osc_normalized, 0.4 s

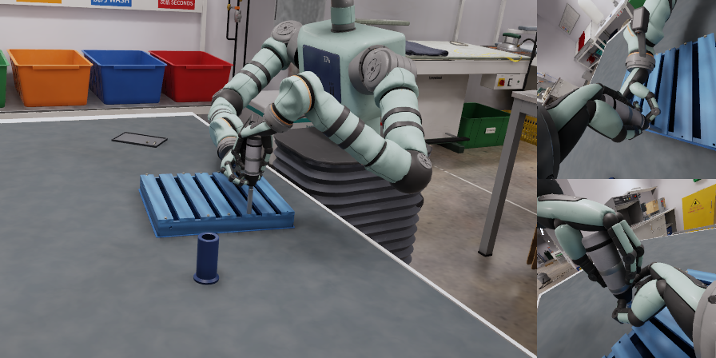R 463 302 113, -38 83 -40, 91 42 0, 11, tips 15 23 90, 15 55 91, 5 38 53. L 465 294 152, 1 0 -100, -64 77 -1, 26, tips 12 -18 104, 20 -56 105, 6 -57 105. Base. Camera 1022 1359 567, -46 -82 -35, -88 46 9

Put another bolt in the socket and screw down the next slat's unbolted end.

[0.018, -0.037, 0.034, 0.000, 0.000, 0.000, 0.64, -0.006, -0.078, 0.020, -0.014, 0.079, 0.027, 0.000, 0.000, 0.000, -0.001, 0.007, 0.027, 0.000, 0.000, 0.000, 0.72, 0.000, 0.000, 0.000, 0.000, 0.000, 0.000, 0.000, 0.000, 0.000, 0.000, 0.000, 0.000]
